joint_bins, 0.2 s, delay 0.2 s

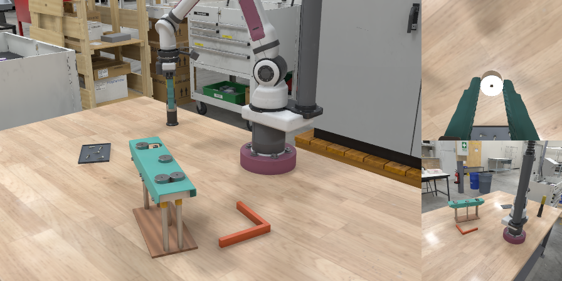R joints 66 15 119 -15 53 -41, 130 -302 157, -1 -1 -100, 63 77 -1, 30. Camera 1021 874 600, -62 -69 -36, -74 67 -2

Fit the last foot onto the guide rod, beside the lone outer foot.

103 116 128 124 143 148 0
